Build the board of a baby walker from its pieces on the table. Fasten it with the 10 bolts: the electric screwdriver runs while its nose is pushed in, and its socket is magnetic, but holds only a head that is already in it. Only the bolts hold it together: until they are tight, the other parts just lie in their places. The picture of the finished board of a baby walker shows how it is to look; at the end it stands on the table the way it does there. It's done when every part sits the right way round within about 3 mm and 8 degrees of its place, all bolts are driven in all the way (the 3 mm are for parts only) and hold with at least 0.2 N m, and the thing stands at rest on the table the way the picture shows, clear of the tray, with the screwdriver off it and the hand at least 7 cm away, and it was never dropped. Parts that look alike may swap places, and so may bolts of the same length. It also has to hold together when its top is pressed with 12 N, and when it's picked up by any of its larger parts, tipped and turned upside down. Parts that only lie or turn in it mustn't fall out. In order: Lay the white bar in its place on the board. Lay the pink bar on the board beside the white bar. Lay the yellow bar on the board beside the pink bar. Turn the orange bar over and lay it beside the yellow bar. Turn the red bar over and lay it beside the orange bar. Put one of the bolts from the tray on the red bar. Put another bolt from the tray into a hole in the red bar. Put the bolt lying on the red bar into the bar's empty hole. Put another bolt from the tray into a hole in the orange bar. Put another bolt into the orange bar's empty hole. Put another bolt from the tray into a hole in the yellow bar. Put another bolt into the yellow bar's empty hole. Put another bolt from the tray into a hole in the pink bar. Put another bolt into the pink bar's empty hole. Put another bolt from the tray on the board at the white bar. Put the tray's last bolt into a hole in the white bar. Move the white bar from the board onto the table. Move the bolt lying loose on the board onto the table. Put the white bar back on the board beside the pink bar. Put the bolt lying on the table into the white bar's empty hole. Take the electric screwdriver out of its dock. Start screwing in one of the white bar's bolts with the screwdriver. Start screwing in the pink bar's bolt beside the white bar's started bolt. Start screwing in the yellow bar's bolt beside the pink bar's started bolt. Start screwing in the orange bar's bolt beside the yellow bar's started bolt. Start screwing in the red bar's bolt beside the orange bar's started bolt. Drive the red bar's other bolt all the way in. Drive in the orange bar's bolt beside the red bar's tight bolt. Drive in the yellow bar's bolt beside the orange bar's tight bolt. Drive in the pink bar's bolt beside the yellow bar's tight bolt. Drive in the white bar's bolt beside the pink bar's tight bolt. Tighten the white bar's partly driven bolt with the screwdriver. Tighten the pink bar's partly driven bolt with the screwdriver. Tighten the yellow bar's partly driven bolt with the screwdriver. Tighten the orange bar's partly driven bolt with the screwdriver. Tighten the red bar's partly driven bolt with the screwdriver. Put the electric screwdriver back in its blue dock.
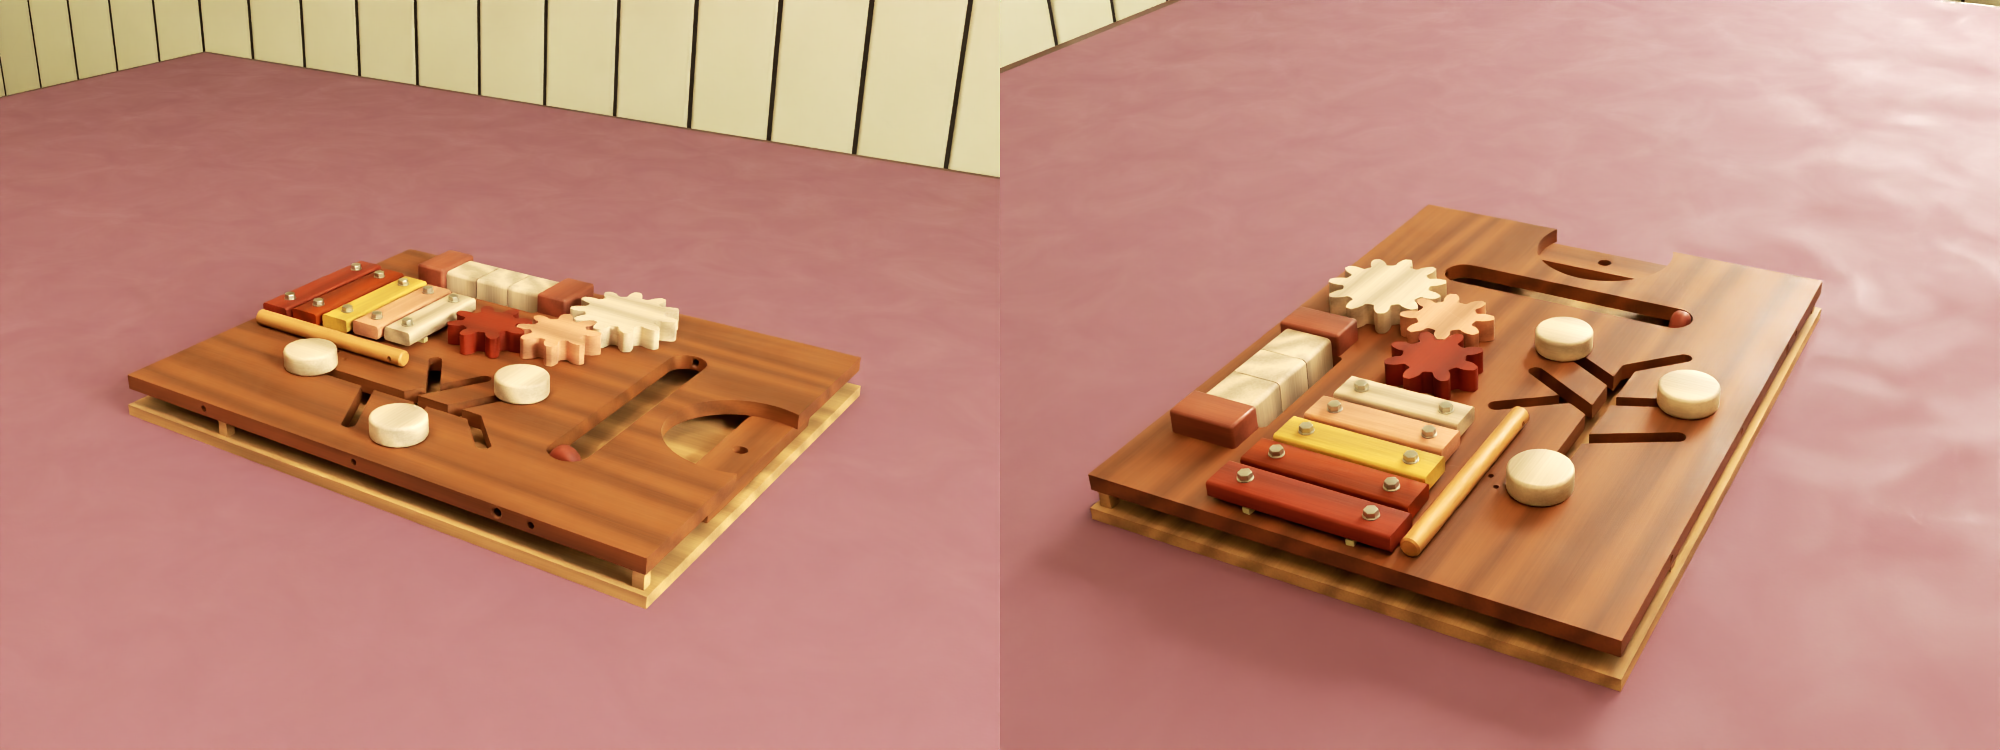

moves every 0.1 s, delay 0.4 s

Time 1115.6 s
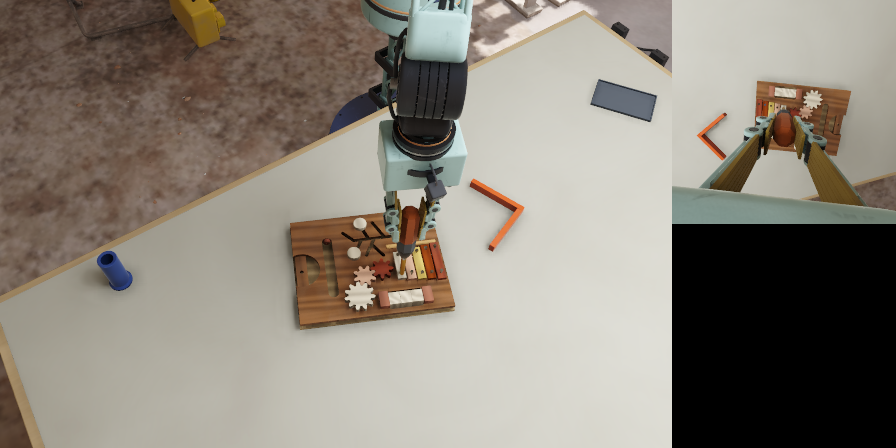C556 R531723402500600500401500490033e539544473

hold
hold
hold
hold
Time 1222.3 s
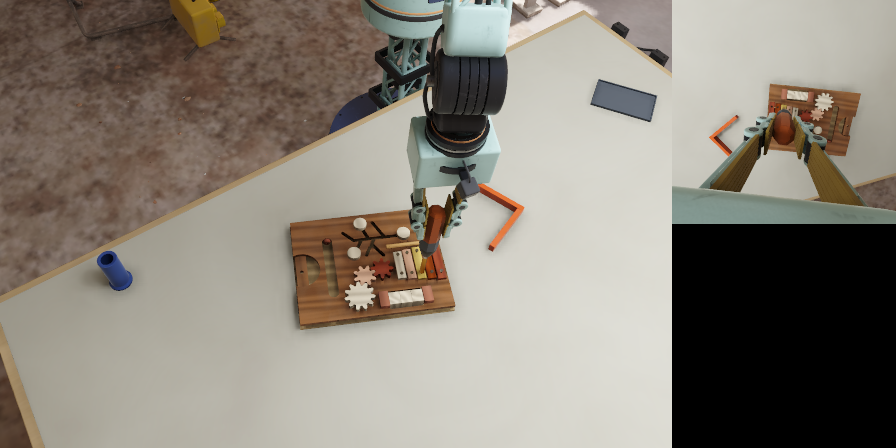C556 R542721402499600500401499490033e547543473

hold
hold
hold
hold
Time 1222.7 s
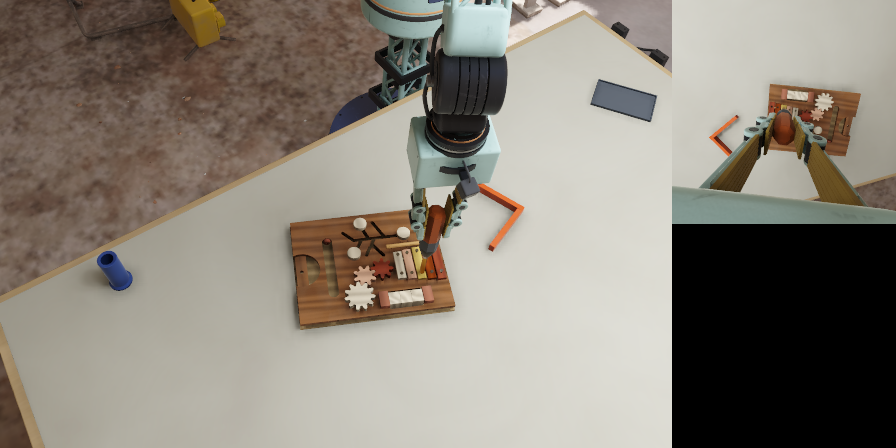C556 R542721402499600500401499490033e546543473

hold
hold
hold
hold
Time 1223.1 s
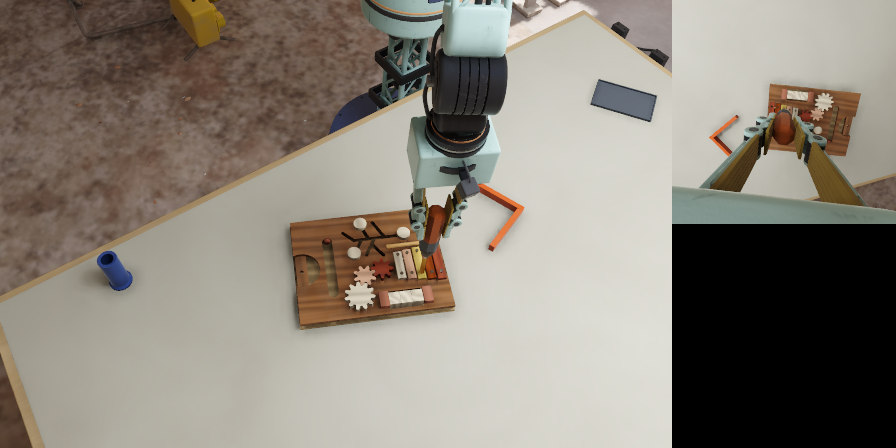C556 R542721402499600500401499490033e547543473

hold
hold
hold
hold
